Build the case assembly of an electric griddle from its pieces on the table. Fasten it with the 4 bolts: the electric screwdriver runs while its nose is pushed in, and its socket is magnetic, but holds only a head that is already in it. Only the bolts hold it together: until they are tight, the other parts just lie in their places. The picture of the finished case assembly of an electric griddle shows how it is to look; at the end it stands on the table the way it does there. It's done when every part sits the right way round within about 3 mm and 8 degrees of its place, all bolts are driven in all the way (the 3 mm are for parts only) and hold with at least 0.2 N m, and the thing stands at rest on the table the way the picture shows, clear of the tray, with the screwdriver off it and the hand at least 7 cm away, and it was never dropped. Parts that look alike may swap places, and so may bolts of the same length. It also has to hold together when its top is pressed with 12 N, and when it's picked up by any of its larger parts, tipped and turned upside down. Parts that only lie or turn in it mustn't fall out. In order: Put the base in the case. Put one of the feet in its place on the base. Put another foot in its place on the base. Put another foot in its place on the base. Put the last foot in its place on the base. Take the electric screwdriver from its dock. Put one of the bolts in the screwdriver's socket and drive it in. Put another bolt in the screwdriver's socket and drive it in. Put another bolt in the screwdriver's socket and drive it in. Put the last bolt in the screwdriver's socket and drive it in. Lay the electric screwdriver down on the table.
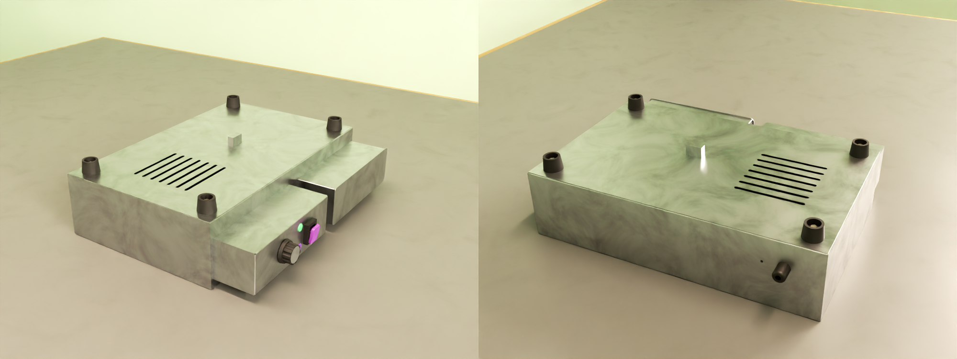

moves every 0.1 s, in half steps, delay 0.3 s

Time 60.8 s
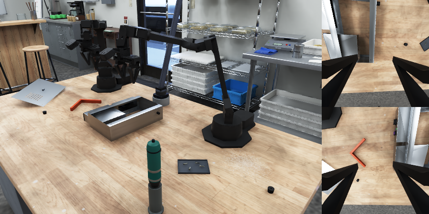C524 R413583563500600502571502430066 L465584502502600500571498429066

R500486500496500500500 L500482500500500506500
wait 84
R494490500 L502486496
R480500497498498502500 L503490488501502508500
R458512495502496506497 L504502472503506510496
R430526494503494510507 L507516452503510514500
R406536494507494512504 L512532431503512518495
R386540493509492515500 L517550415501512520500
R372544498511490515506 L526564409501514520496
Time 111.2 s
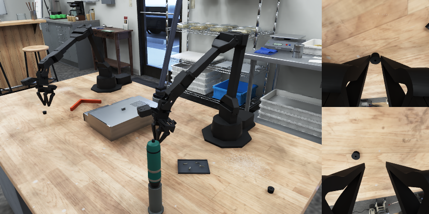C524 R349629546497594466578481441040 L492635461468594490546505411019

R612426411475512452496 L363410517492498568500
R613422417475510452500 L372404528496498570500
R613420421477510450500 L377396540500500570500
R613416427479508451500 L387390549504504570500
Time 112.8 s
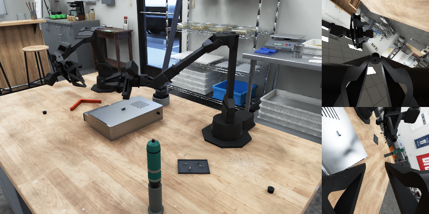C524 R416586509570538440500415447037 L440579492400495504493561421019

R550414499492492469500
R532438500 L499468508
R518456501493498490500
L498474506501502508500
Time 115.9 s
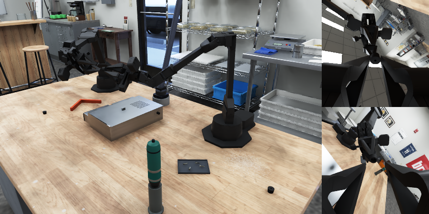C524 R432568507582513444477417449037 L440570499403477512476564427019

hold
R514476497
hold
hold
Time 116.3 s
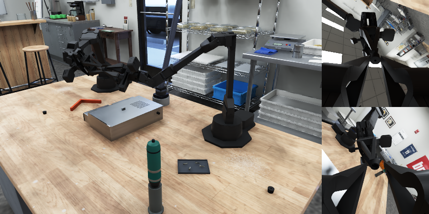C524 R438569505582513444478417449033 L440570499403477512476564427019

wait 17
R506474502494500498494
hold
R506474502494500498494
hold
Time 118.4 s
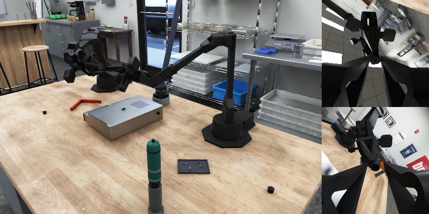C524 R438569504582513444478417449032 L440570499403477512476564427019

R506474502496500500494
hold
R506474504494500500494
hold
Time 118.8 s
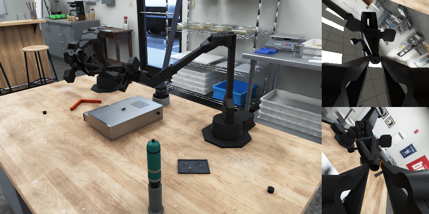C524 R438569504582512444477417449019 L440569499403477511476564427019

R506474504494500500494
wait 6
R506474504 L500476506500502506515
L500476506500502506513
hold
hold
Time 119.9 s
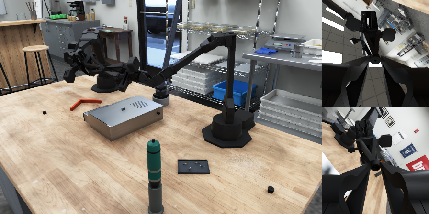C524 R438569504582513444477417449018 L440569499403477511476564427019

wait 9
R504472506 L502476502502500506505
R497466510492500499500 L512476497
R491458515 L525474492
R489460521490500501500 L543480487
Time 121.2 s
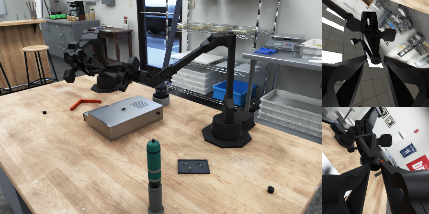C524 R438569504582513443477417449018 L440569499403477512476564427032

R490462525490498505500 L558484478500496506503
R506470534489494513500 L559494462496490504500
R531486542488488523500 L550504443494484500500
R559506554488480535500 L536514414492476494500
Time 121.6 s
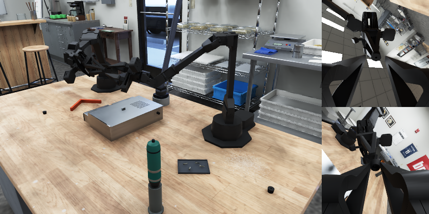C524 R438570505582513444478417448018 L443570499403478512476564427040

R586524564485474545500 L521518387491470487500
R601536575485468551500 L512516369491466483500
R601544581482464555500 L507512360491464483500
R595548584480460559500 L511516358491464481500
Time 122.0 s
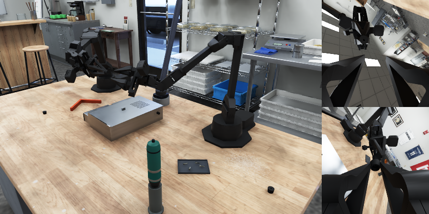C524 R441575509582523448492415449018 L449575490402482505485563424040

R585550588476458561500 L515518359491464479500
R576548591474456562500 L521520361493464480500
R568548595472452562500 L529522364493464480500
R556544596470448562500 L536526368495466478500
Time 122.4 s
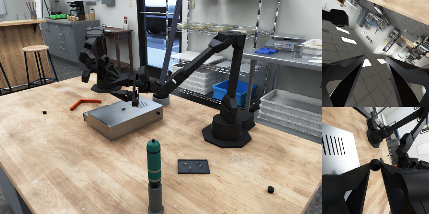C524 R457588521581546463528415455018 L451582469401495487508560420040

R544542595470446560500 L544528371497466478500
R532538590468446560500 L552526373497466478500
R524534588466444558500 L560522376499466478500
R519528581464442558500 L566524380500468476500
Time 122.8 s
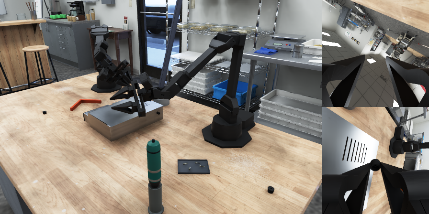C524 R467602535569569477565428477018 L456589448406509468531554422040

R513520577464440556500 L573524384502468476500
R510514569465438554500 L579520387501468478500
R506508561465438552500 L585516391503468478500
R505500552465442548500 L591514394503470480500
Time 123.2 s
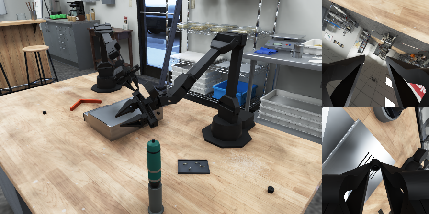C524 R471612549548586485588453510018 L466597430415524453553548430040

R503492546467446542500 L595512398505470478500
R504482534472456530500 L598510404505470478500
R503478522479468521500 L602510410505470478500
R501474510483482511500 L606510417507472480500
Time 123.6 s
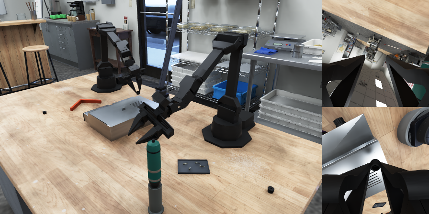C524 R471618559527595484588483545018 L480605414429538441570541442040

L609510421509470483500
L615510427511472483500
L618512435511472481500
L624514444513472481500
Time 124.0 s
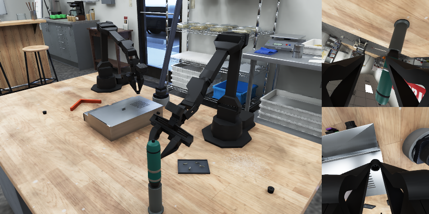C524 R471619563517596479580499559018 L497611401445551434584533456040

R506474500494498496500 L627514450515474481500
L627514460517474483500
L628514468517474483500
L630512478519472485500
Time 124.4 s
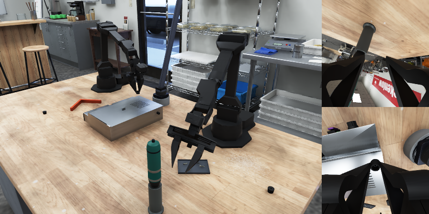C524 R471619563516596479580500560018 L516617392463564433593526473040

L631508488521474485500
L631506494523474487500
L630504500523474487500
L630502508523474491500
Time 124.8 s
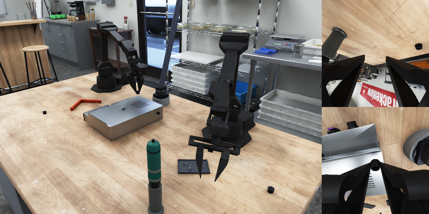C524 R471619563516596479580500560018 L537623390479575438598518489040

L629504516525474492500
L633502526526474496500
L630502536526474498500
L621502544526474500500
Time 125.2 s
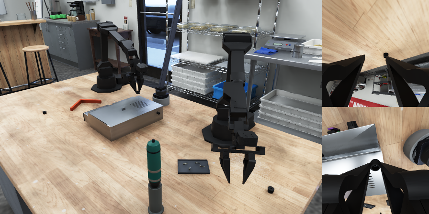C524 R471619563516596479580500560018 L558627392493586449599511505040

L609502547524476502500
L584496539518482501500
L560492526512486501500
L533488510506492500500
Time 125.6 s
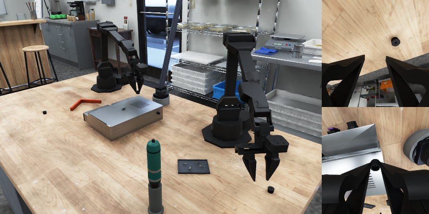C524 R471619563516596479580500560018 L578631400500594465598507521040

hold
L508484493
hold
hold
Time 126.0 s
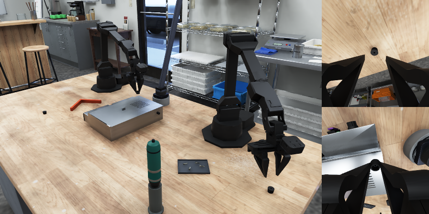C524 R471619563516596479580500560018 L587632406502597474596506529040

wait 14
R506478496 L505486488494500500500
R504484496
R504496494
R504506494
R503512492
R501514492 L507486488
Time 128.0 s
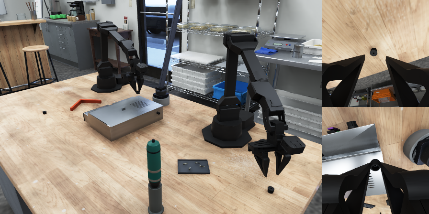C524 R471619563517596479580500560018 L587632406501597475596506529040

R501510492
hold
hold
hold
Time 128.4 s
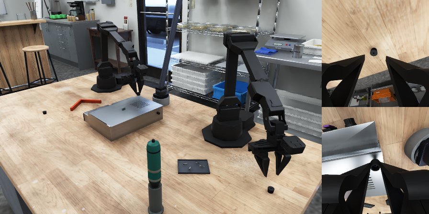C524 R472622562518596477579500561018 L587632406501597475596506529040

hold
hold
hold
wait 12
R499494492
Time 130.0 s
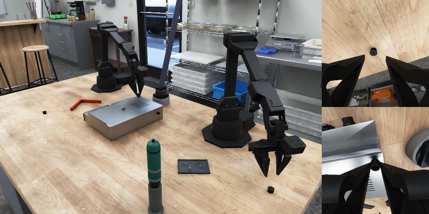C524 R472623562518596478579500561018 L587632406501597475596506529040

R501494490
R501494490
R503492488
hold
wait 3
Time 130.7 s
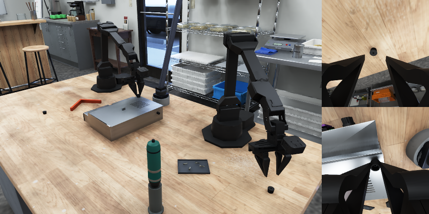C524 R472624562517596478579500561018 L587632406501597475596506529040

hold
hold
hold
R505486488
hold
R507488488
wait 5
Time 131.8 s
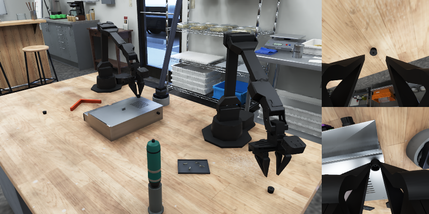C524 R472624562517596478579500561018 L587632406501597475596506529040

hold
hold
R507488490496500498514
R507488490496500498512
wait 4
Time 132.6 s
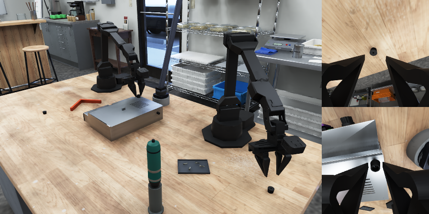C524 R472625562517596479579500561030 L587632406501597475596506529040

R507484490
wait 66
R505476490494500496505 L503492490496500500494
R503460490 L503500488
R499442490492500495500 L501514486496500498495
R493424486 L499526484
R482414475490506493500 L497536484
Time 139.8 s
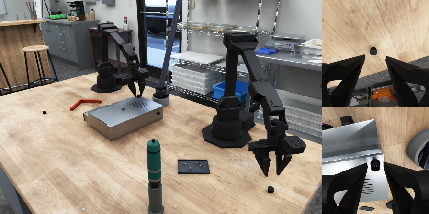C524 R472625562517596478579500561031 L587632406501597474596506529035

R466418462490512493500 L493542486
R443438450492520494500 L493540488
R418468441494528496505 L493534490
R396490433496534496500 L494522494
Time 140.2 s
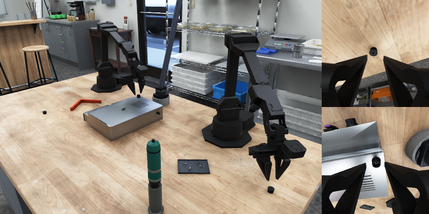C524 R471621562516596479579500561035 L587636404502596474596506529030

R382498428496536498500
R374504430496538498497 L496502496498500500494
R374506438496538498500
R373506446496536498500 L496498496498500500494
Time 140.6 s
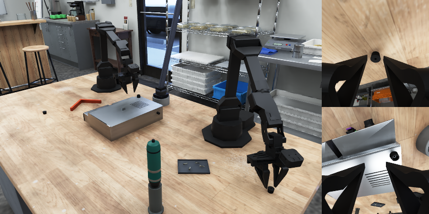C524 R460617555514596477586499551040 L587642403502596474596506529030

R373508454496536498500
R370512462496536500500 L498496496498500500494
R364514465496536500500
R360514471496536500504 L498496496498500500494
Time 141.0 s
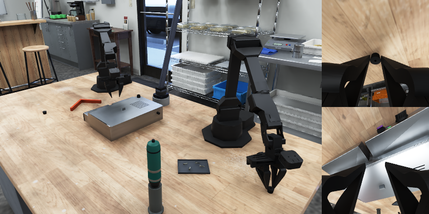C524 R440620545510596474594499533037 L586643403502596474596506529020

R357512479496536500500
R355510487496536500500
R354508495496536500500
R354508501496536500500
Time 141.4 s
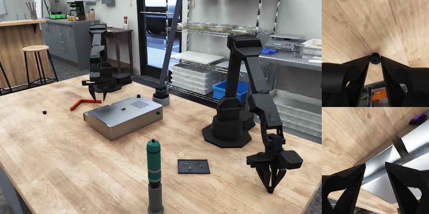C524 R420623540505596472599499515040 L586643403502596474596506529019

R353510509496536500500
R355510515496536500500
R359510517496536500503
R362510521496536500500
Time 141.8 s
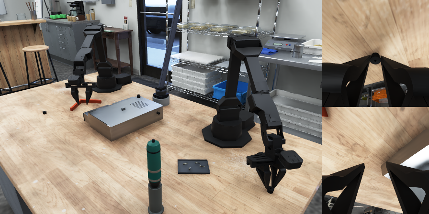C524 R397626539500596471600499496041 L586643403502596474596506529019

R362508525496536500496
R362508531496536500500
R361508539496536502500
R367506546496536502500
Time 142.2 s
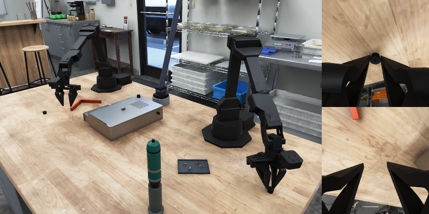C524 R375629542494595471597499477044 L586643403502596474596506529019

R379500548496532502500
R397498546496528502500
R423496537496522502500
R448496525496514502500
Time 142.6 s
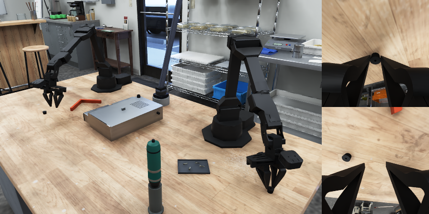C524 R354632548489596472591499459040 L586643403502596474596506529019

hold
hold
R494492500
hold
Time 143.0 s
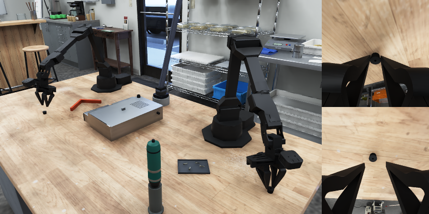C524 R340633555485595473585498447040 L586643403502596474596506529019

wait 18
R496488494 L498492496496500500500
R501480482492498501500 L499476490494500500500
R510470463486496501500 L499460486492500499500
R524454435480494499500 L489442485492500501500
R540440410474490496500 L475428480492500505500
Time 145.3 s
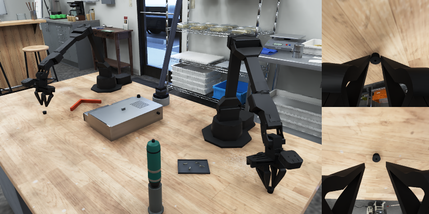C524 R339633556485595474584498446040 L586643403502596474596506529019

R557428393468488494500 L447426477491500513500
R567422386464488492500 L417430477493500520500
R575418385463488490500 L389440481494500528500
R581414389463488490503 L369448488496502534500
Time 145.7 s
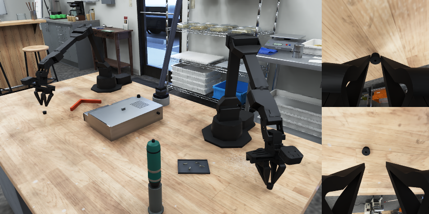C524 R343629548488593466586492449040 L585638403500597474595507529019

R587412397463486488500 L356452495498502538500
R590410406463486488500 L352454501499502540500
R592404410463486486495 L353450509501502540500
R594396412463488486500 L355446517503502540500
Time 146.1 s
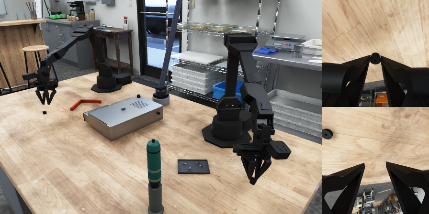C524 R355620532497587450588478457043 L568632402486596475593521529019

R598388414463486486500 L358444521503502540500
R601388418465486484500 L358442525505504540500
R605386427465486484500 L362440529507504541500
R604388434465486482500 L365436536509506541500
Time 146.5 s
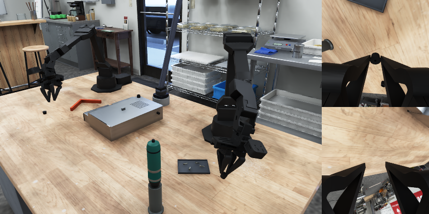C524 R369610520508577437588464467038 L546629406466592480587539530019

R606388443465484482500 L367430544509506541500
R605384449465484482503 L369426550511506541500
R603380452465486482500 L368424556513508541500
R601376454467486480500 L372422560516508539500
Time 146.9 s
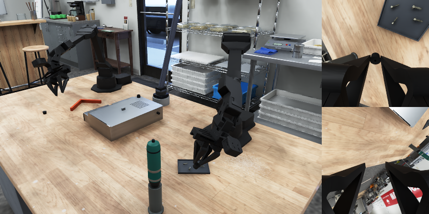C524 R385596509520565427586452481038 L525623412448584488579553531019

R605374461467484480496 L376420566516510539500
R606378469467484478500 L377418570518510539500
R604388479469484478500 L381422571520510539500
R597398486473486480500 L386426567524510540500
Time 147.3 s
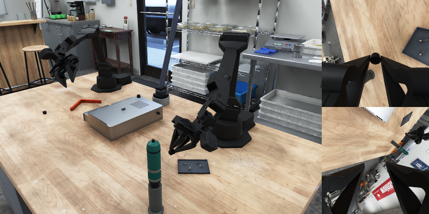C524 R401582502532551420581441495041 L506616422432573499568564535019

R577412491477490485500 L390424561526510540500
R554428495483492489500 L390422557528512538500
R532444498486496493500 L388422555528512538500
L386422555530514538500
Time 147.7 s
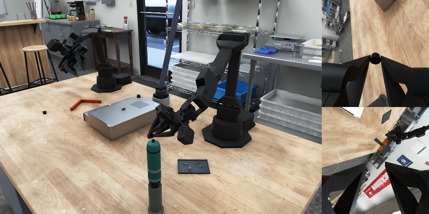C524 R416569499544537418574433509037 L488607434420558512558571540019

L384424559532514536500
L384422561532514536500
L386420567534514536500
L391418571534514536500
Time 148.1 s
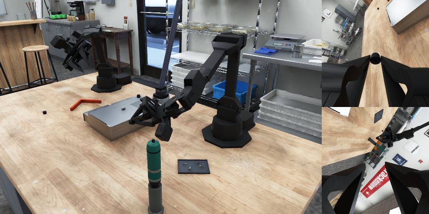C524 R421565499547532418571430513037 L471598443412540526547573549019

L397414578536516536500
L403408582538516534500
L408408586540516535500
L412408591542516535500
